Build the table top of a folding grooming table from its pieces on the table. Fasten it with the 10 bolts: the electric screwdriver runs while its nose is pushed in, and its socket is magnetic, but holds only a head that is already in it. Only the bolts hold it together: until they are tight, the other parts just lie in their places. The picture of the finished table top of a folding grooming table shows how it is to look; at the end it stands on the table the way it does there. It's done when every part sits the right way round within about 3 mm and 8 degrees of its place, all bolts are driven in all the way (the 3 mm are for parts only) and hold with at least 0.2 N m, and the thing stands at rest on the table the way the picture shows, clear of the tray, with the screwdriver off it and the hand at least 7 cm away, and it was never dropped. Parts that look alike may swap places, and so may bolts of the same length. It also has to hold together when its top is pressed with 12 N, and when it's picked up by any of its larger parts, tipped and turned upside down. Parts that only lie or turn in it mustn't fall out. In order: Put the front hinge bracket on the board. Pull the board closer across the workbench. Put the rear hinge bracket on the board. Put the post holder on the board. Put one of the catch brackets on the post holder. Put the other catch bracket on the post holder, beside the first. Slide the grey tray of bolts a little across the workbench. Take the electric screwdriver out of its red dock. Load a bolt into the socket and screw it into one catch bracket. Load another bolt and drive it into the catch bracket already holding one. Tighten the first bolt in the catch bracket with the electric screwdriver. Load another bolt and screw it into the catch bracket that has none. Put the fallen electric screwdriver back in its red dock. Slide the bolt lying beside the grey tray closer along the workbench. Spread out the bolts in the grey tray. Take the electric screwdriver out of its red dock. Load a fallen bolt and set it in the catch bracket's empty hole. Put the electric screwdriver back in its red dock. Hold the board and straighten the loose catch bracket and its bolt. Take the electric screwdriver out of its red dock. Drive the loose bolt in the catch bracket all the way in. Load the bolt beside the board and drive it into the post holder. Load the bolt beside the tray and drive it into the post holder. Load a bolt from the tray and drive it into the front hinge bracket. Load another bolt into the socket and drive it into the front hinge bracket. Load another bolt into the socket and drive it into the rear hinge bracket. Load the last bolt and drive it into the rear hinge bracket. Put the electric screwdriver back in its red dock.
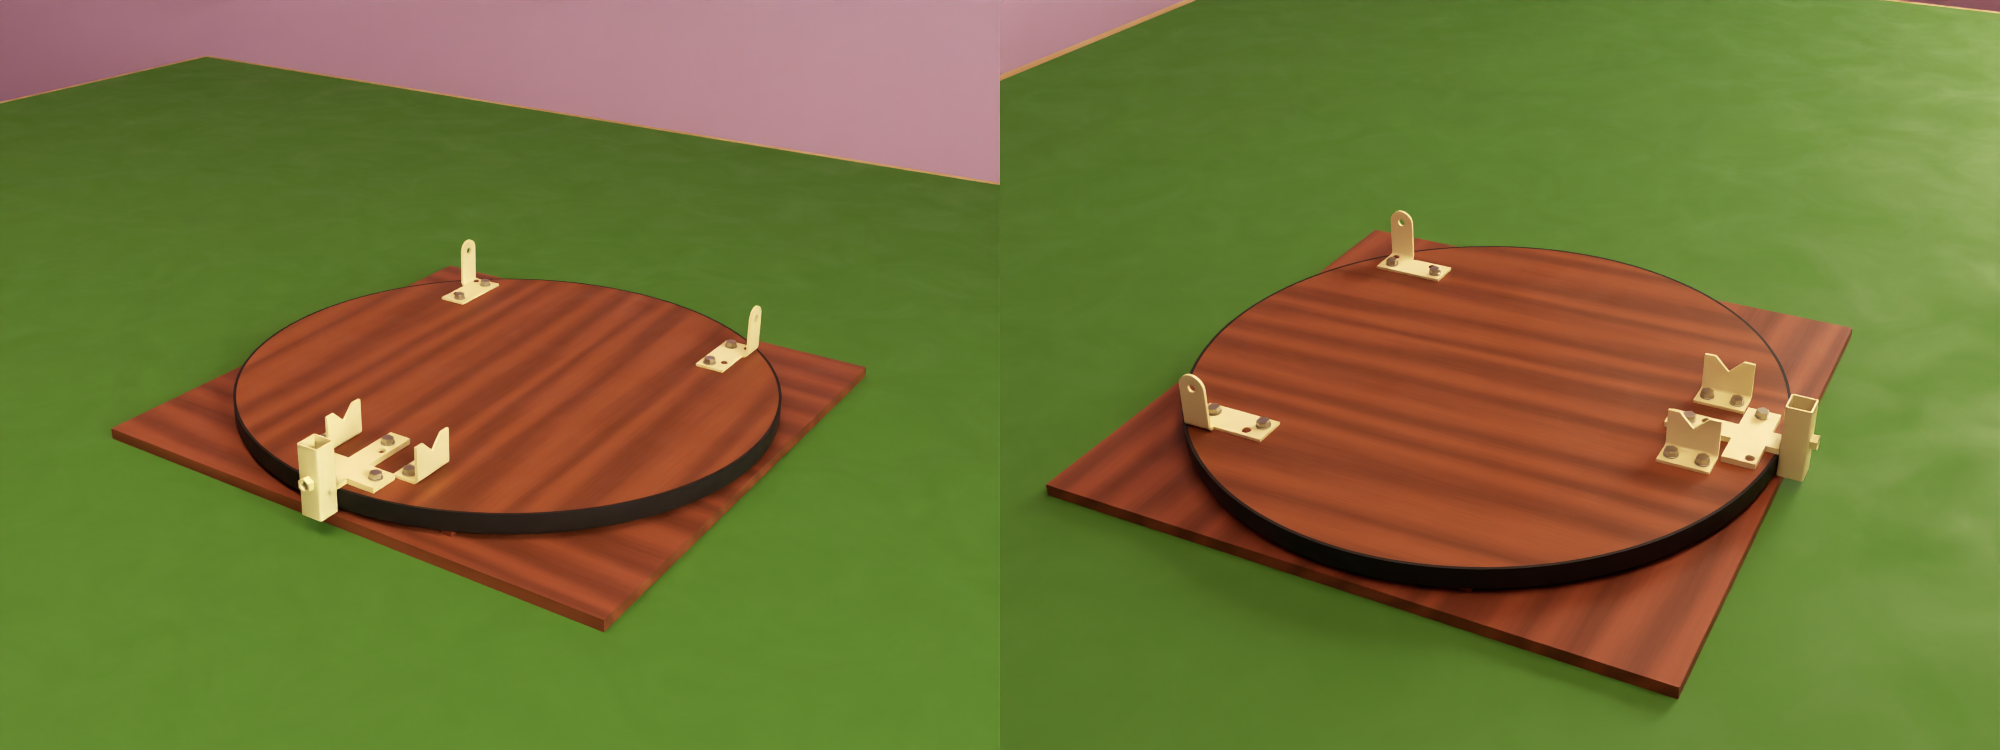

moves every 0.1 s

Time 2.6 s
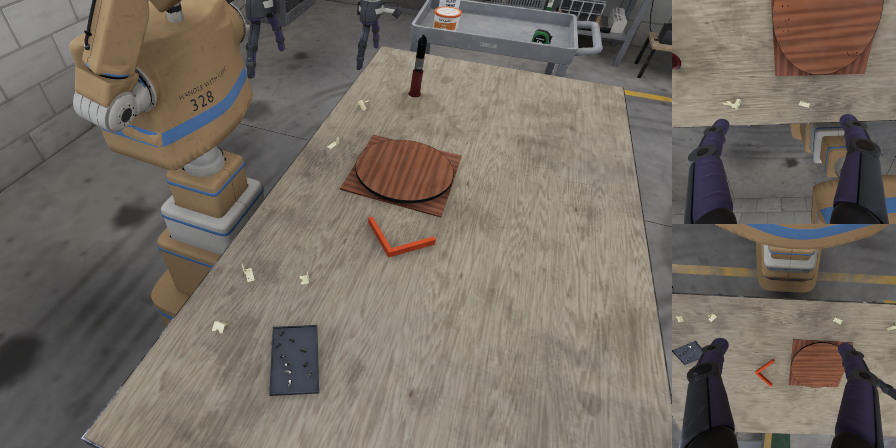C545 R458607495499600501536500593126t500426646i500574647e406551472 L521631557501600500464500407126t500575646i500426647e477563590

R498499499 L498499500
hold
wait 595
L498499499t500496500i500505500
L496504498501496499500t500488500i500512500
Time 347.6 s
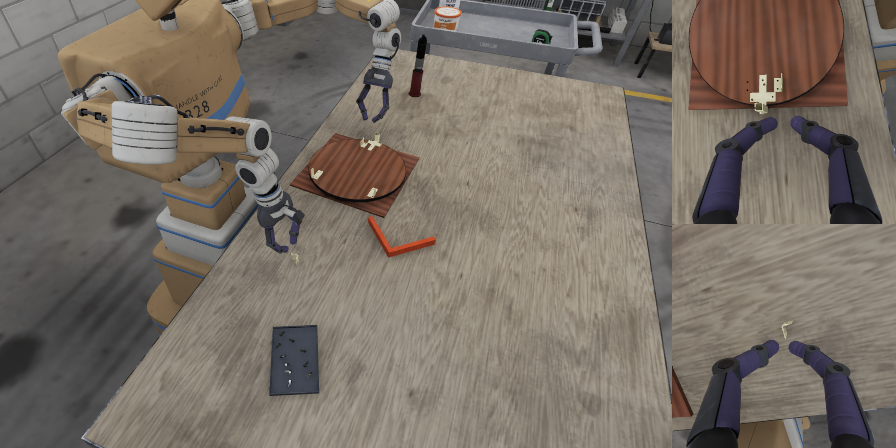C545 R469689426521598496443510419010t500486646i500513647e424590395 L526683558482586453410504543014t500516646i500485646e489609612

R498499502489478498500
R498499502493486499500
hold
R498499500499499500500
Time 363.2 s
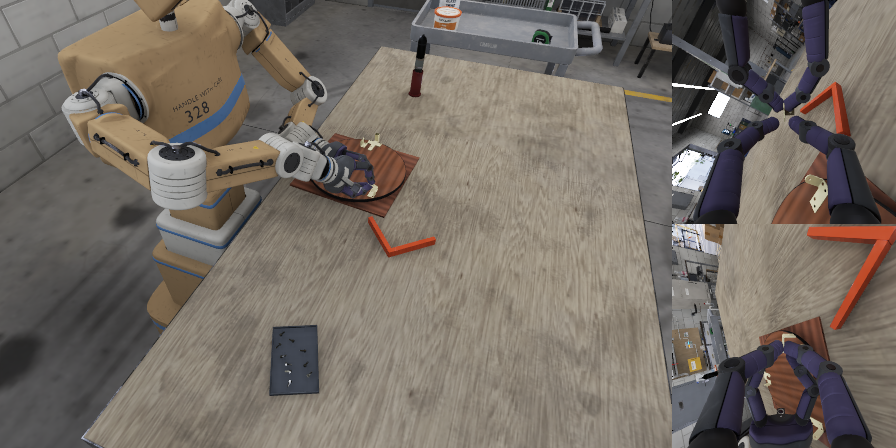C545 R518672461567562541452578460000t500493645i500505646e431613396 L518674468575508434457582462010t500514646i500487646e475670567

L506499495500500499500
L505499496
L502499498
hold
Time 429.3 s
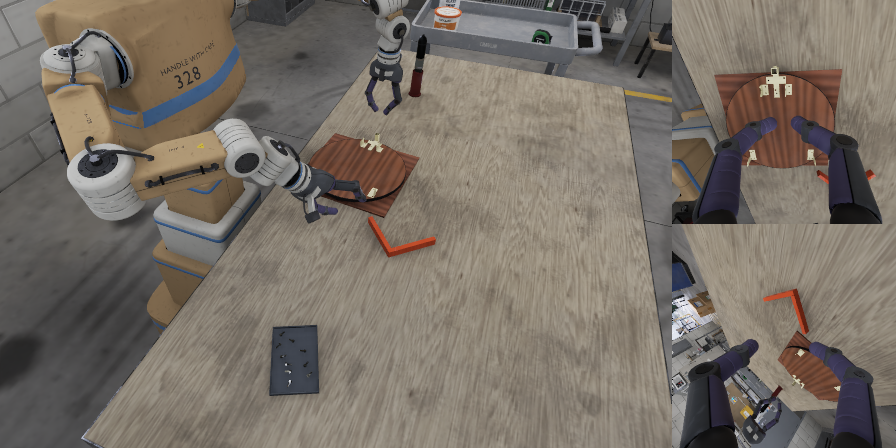C545 R503658424561574529421559517060t500462646i500538646e409605381 L530661533497600502589504456015t500516646i500484646e497580569

R492523456511524513500
R492523456511525512500
R492522456510525511500
R490521456510525511500
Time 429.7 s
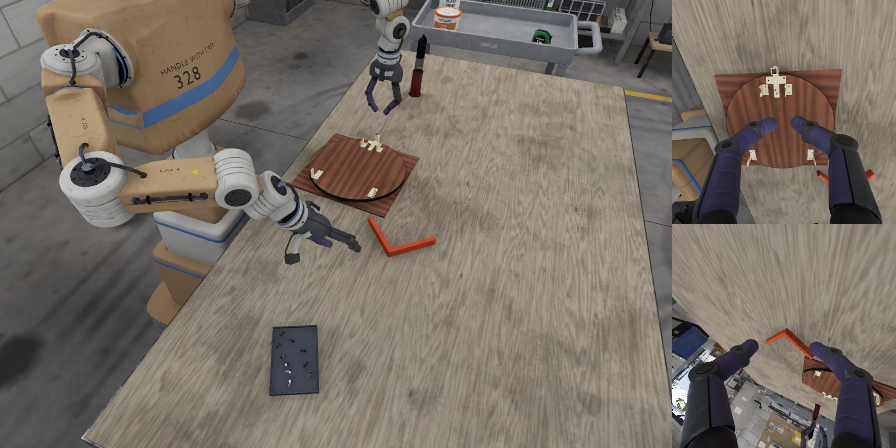C545 R500669403556580521425538555060t500462646i500538646e406607380 L530661533497600503589504456015t500516646i500484646e497580569

R490520457510526511500
R490520457509527510500
R491520458508526509500
R490522457508527508500
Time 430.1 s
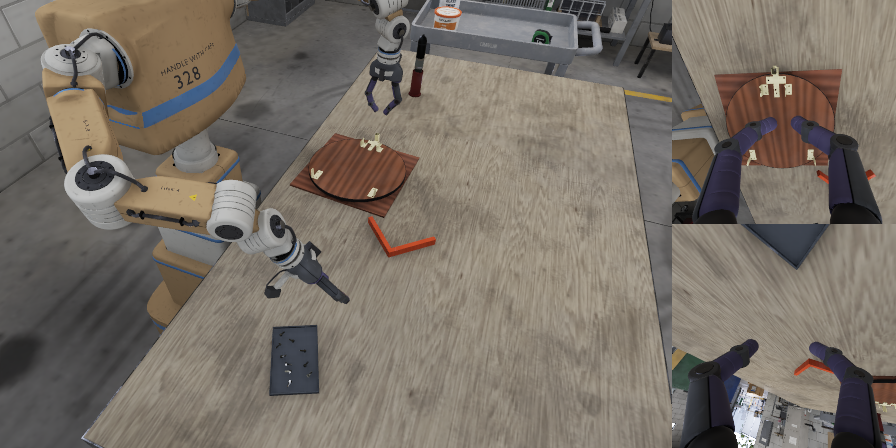C545 R497679383549586513449517585060t500462646i500538646e408609381 L530661533497600503589504456015t500516646i500484646e497580569

R491522458507527507500
R492521459506526507500
R493518465505523506500
R495513476504517504500e532500522
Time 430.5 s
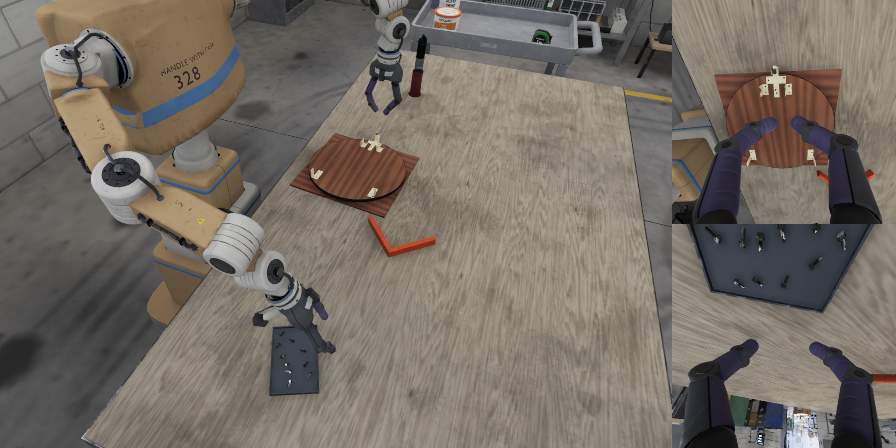C545 R494689365543590505483502599060t500462646i500538646e416611387 L530661533497600503589504456015t500516646i500484646e497580569

R496508484502512503500
R499500492
R499496499499502500500
hold
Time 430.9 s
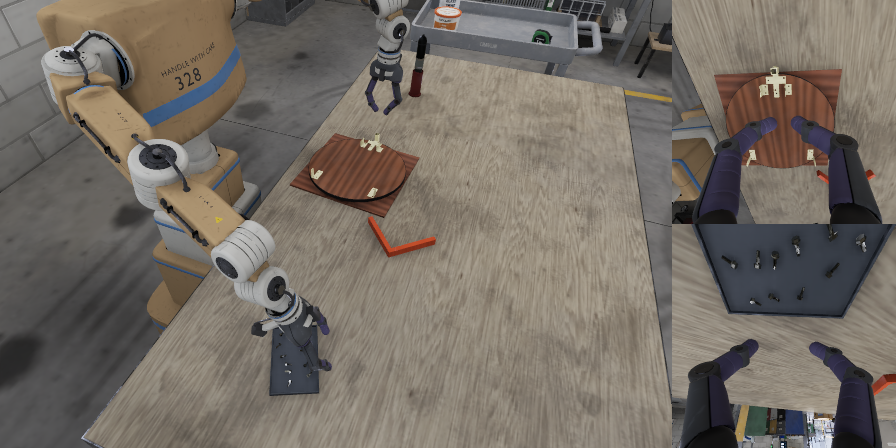C545 R494691360541591503494500600060t500462646i500538646e424610393 L530661533497600503589504455015t500516646i500484646e497580569

hold
hold
hold
hold
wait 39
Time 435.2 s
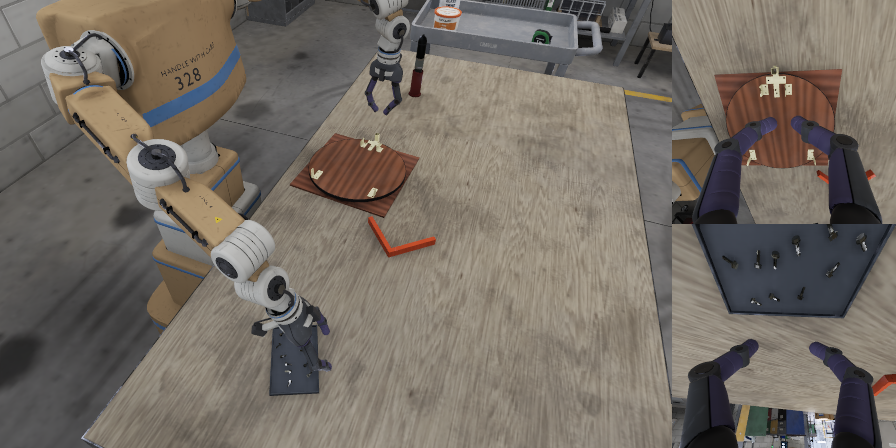C545 R494691360541591503494500600060t500462646i500538646e424610393 L530661533497600503589504455015t500516646i500484646e497580569

R497499504
R496504504
R495509505
R495512505
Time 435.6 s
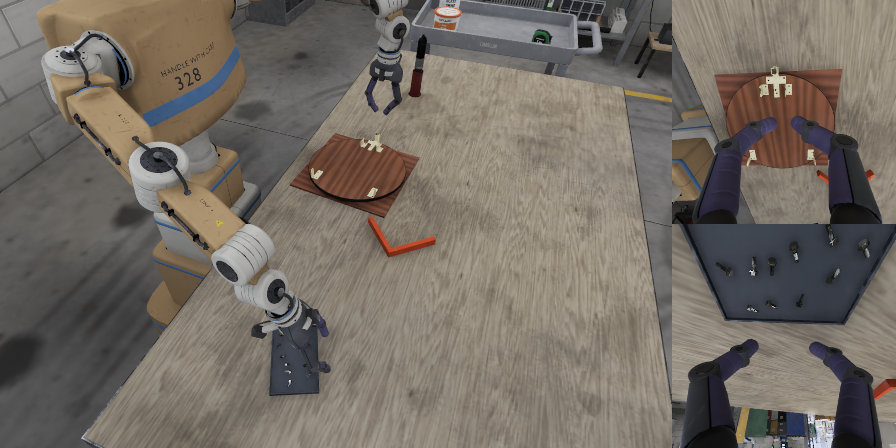C545 R493695360541591503494500600060t500462646i500538646e424612394 L530661533497600503589504455015t500516646i500484646e497580569

R494513505e504510508
R493510504
R493506503
R491503502e495505497
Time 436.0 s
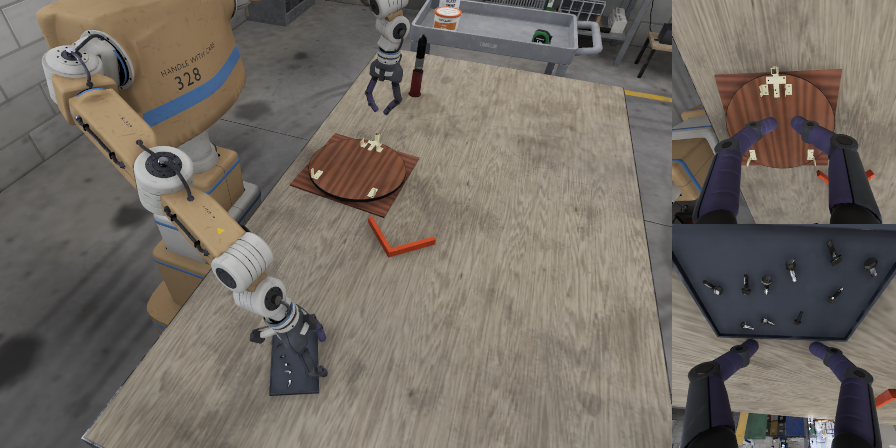C545 R492699361541591503494500600060t500462646i500538646e424615395 L530661533497600503589504455015t500516646i500484646e497580569

R489500503e490505492
R486502505
R483500503
R478500499e473514487
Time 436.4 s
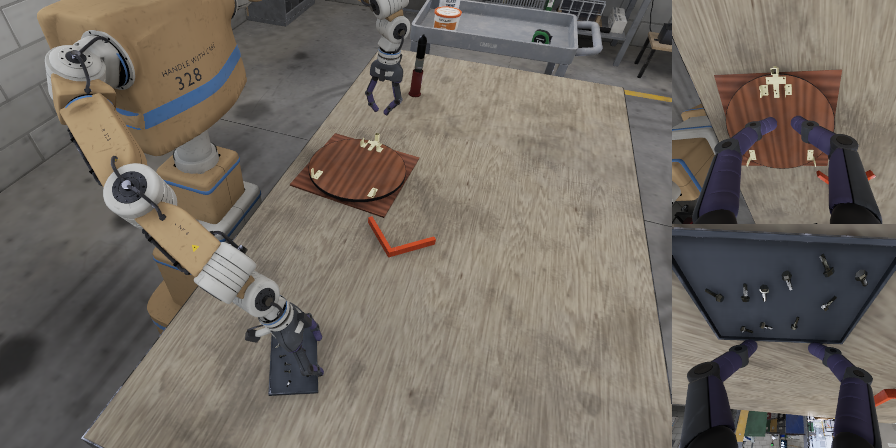C545 R490699361542591502494500600060t500460646i500537646e415618389 L531661533496600503589504456015t500516646i500484646e497580569

R474501499
R470503499t500501500
R467503499i500501501
R466503499
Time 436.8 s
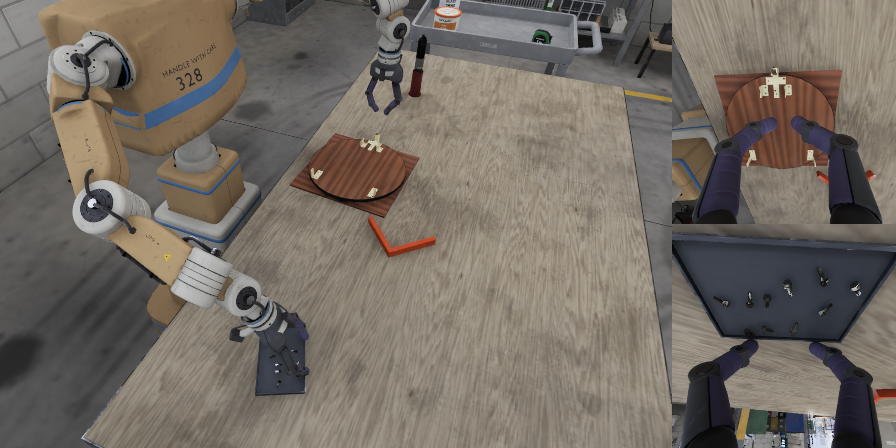C545 R481698361543590502494500600060t500462646i500538647e403623383 L531661533496600502589504456015t500516646i500484646e497580570

R467504499500500502500
R468505500
R469504500i500498499
R471503499i500496499
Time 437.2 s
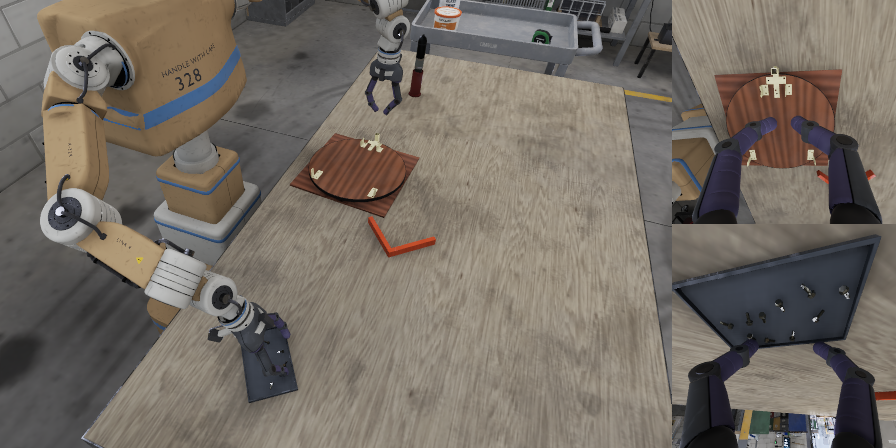C545 R472698360543590502496500600065t500462646i500543647e392625380 L530661533496600502589504455015t500516646i500484646e497580570

R472503499i500494499
R472503499i500492499
R473503498i500491499
R479503498i500490499
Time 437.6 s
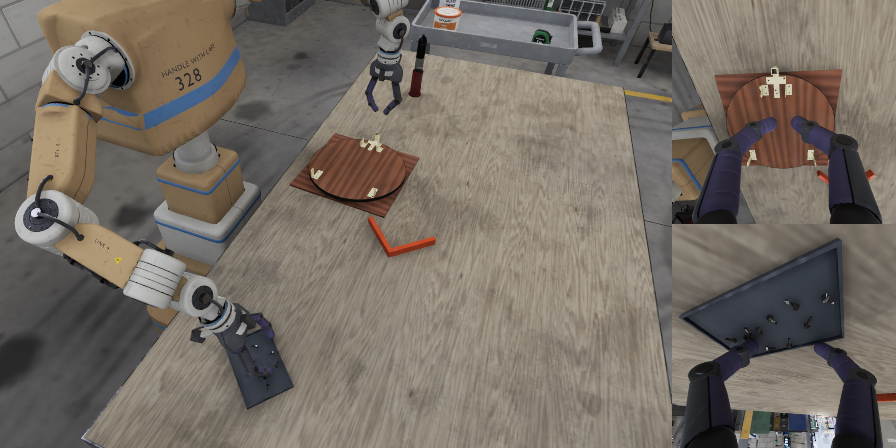C545 R464698360543590502496499600066t500462646i500544647e383624378 L530661533496600502589504455015t500516646i500484646e497580569

Ri500489499
R493502499i500488499
R497502499i500487499
R498502499i500486499
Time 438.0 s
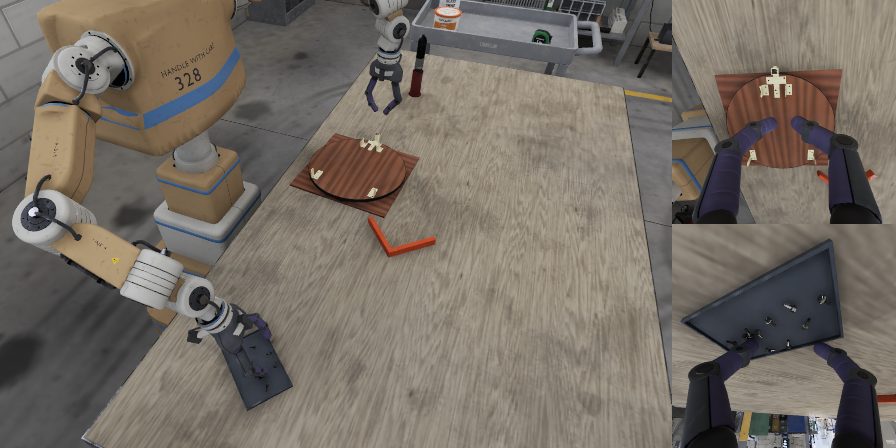C545 R463698360543590503495499600065t500462646i500543646e382624378 L530661533497600502589504455015t500516646i500484646e497580569

Ri500485499
Ri500484499
Ri500483498
hold
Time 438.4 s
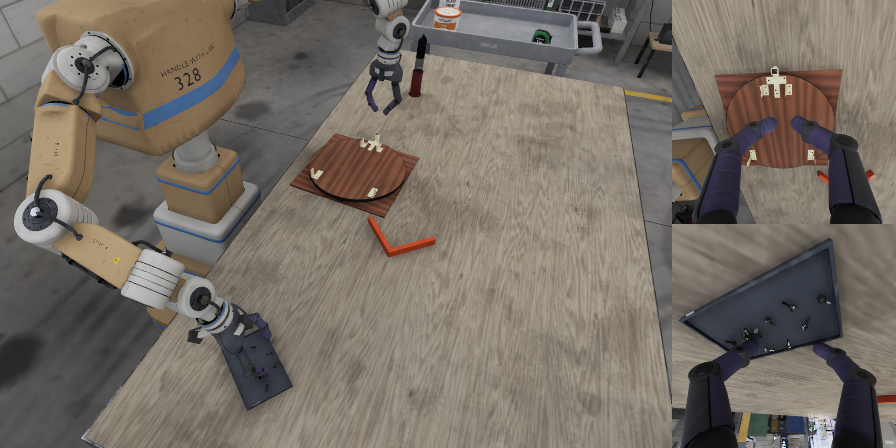C545 R463698360542591503495499600064t500462646i500542646e383624378 L530661533496600502589504455015t500516646i500484646e497580569

Ri500482498
Ri500482498
Ri500481498
Rt500499500i500481498
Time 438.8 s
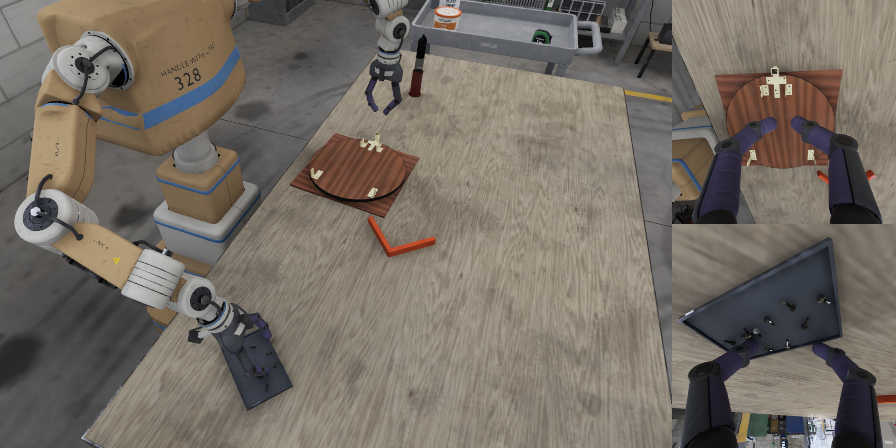C545 R463699360542591504494499600063t500462646i500541646e383624378 L530661533496600502589504455015t500516646i500484646e497580569

Ri500480498
Ri500480498
Ri500480498
Ri500480498
hold
hold
hold
Ri500480497
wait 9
Ri500480497
hold
hold
hold
hold
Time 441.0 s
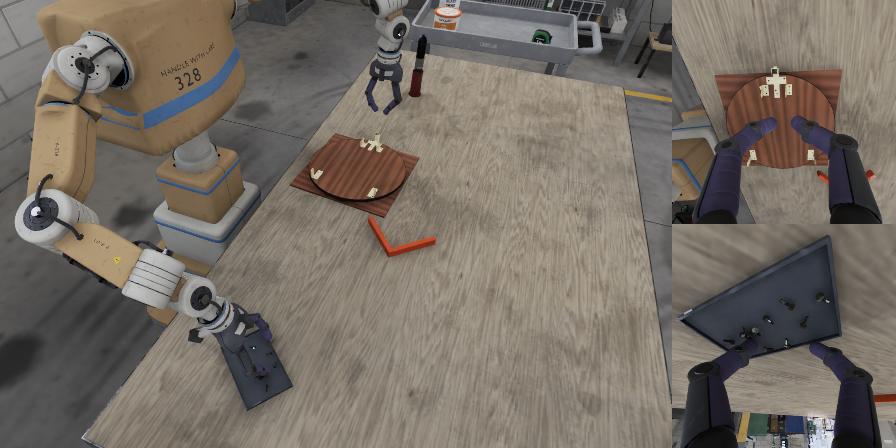C545 R463698361542591504494498600060t500461646i500538647e383624378 L530661533496600502589504455015t500516646i500484646e497580569

hold
hold
hold
hold
hold
hold
Ri500480496
hold
hold
hold
hold
hold
hold
Ri500481497
hold
hold
hold
hold
hold
hold
hold
hold
Ri500482497
hold
hold
hold
hold
hold
hold
hold
hold
hold
Ri500482498
hold
hold
hold
Ri500482497
hold
hold
hold
hold
Ri500483497
hold
hold
hold
hold
hold
hold
hold
hold
hold
hold
hold
hold
hold
hold
hold
hold
hold
hold
hold
hold
Ri500484497
hold
hold
hold
hold
hold
hold
hold
hold
hold
hold
hold
hold
hold
hold
hold
hold
hold
hold
hold
hold
Ri500483497
hold
hold
hold
hold
hold
hold
hold
hold
hold
Ri500483498
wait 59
Ri500482497
hold
hold
hold
hold
hold
hold
hold
hold
hold
hold
Ri500482498
Lt500502500i500498500
R496501497 L496498501500497499500t500514500i500486500e500497502
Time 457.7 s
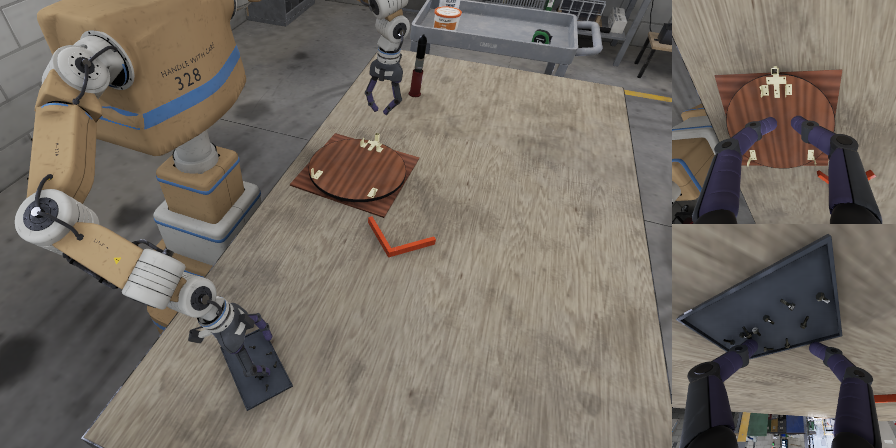C545 R463698361542590504495499600060t500461646i500538647e383624378 L530661533496600502589504455016t500517646i500484646e497580569

R498499497e505502502 L491498504500491499500t500524500i500476500
R500495497 L485497508499483499500e499492519
R500490499i500485497 L480497511499474499500e497487525
R501484499i500488497 L475496514499468498500e496485526
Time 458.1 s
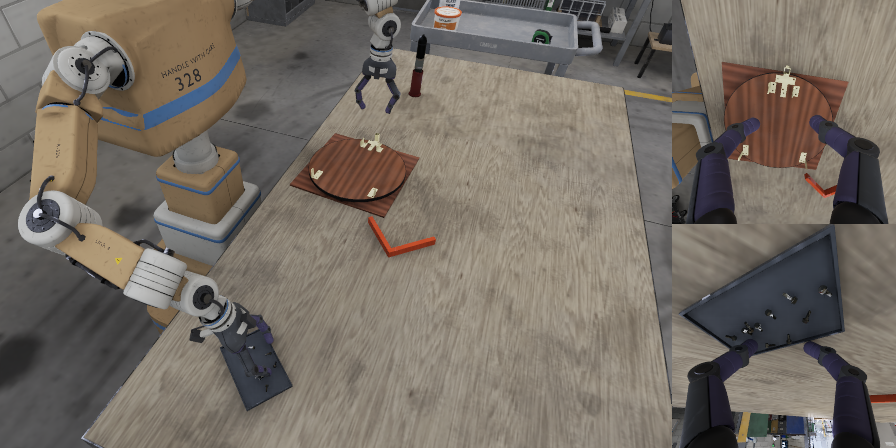C545 R464697360542591503495500600049t500461646i500526646e384624378 L525661536498600501598502479060t500539646i500462646e496577578

R502481500i500503500 L472497516499464498500e494485527
R501485501i500513502 L472498517498464499500
R500491502t500501500i500514502 L474498516498468500500e496498523
R500494501i500510501 L479498513499473500500e495494516
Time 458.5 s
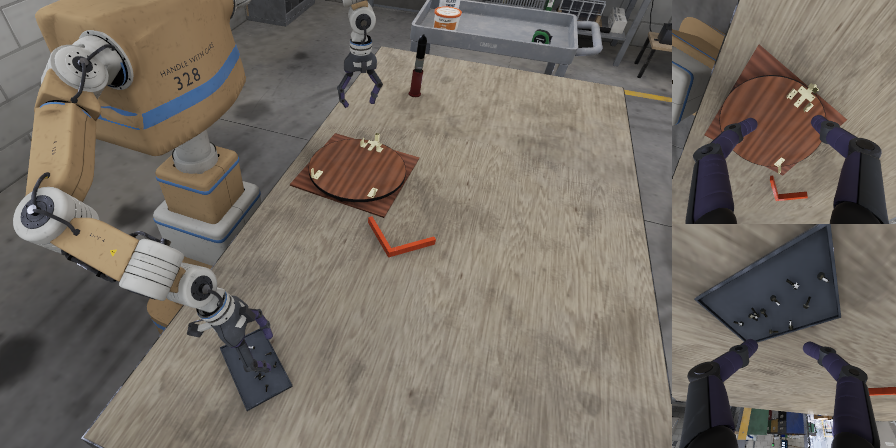C545 R465692359542591502494500600053t500461646i500530646e385621377 L515660541502600499597499525063t500540646i500460646e493572591

L486498509499481500500
R499499501 L492499505499489501500
L496498503
Ri500501500
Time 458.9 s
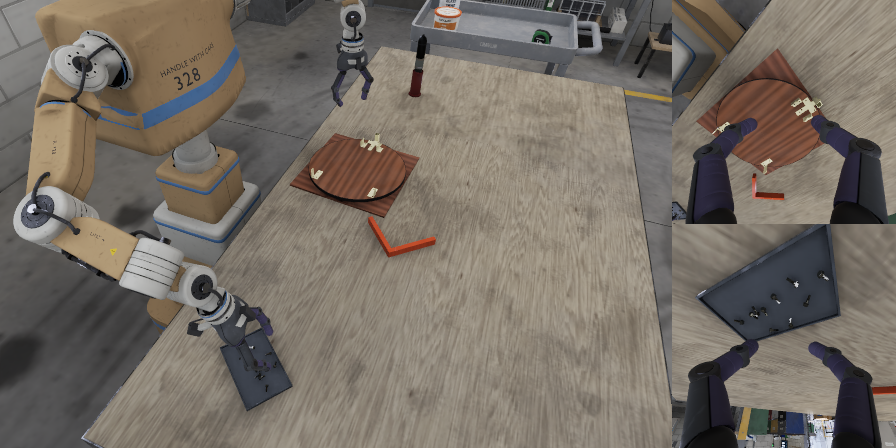C545 R465691359542591502494500600059t500462646i500537647e385622377 L509660544502600498588499548063t500540646i500460646e492572594

hold
hold
hold
B500504500
B500511500
